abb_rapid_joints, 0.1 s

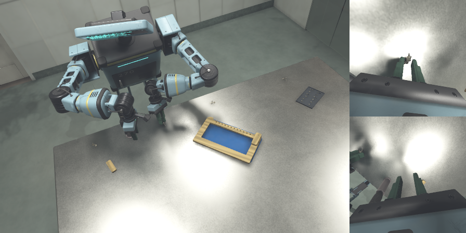R joints 132 24 -92 85 100 -93 -9, 561 -110 197, 1 -1 -100, 94 -34 1, 30. L joints 105 22 -98 130 48 -97 147, 389 50 25, 40 1 -92, 58 -78 24, 20. Torso joints 352. Base. Camera 1403 -82 1197, -65 13 -75, 33 94 -12
T_ROB_R: MoveAbsJ [131.9,24.3,-92.1,84.6,99.7,-93.4,-9.3], vmax, fine, tool0;
T_ROB_R: g_MoveTo 29.8;
T_ROB_L: MoveAbsJ [105.5,21.7,-98.3,129.6,48.0,-96.7,147.5], vmax, fine, tool0;
T_ROB_L: g_MoveTo 19.6;
Set_torso [352.2];
Set_base [0.0,0.0,0.0];

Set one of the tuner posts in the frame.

T_ROB_R: MoveAbsJ [131.9,24.5,-92.0,84.9,99.7,-93.1,-9.4], vmax, fine, tool0;
T_ROB_L: MoveAbsJ [105.3,21.8,-98.4,129.7,47.7,-96.6,147.5], vmax, fine, tool0;
